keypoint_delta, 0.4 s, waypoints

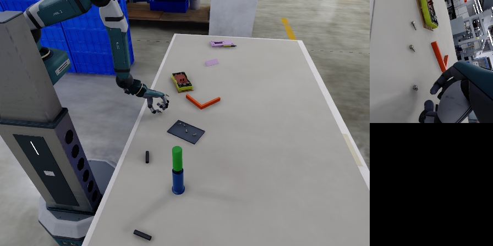R -114 767 954, 31 88 -36, 84 -8 54, 7, tips 17 31 106, 18 63 108, 6 43 74. Base. Camera 1551, 0 66 75, 100 0 0

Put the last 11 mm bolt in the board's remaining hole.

R458536526584436467579433486t500500500i500500500m500500500 B500500500
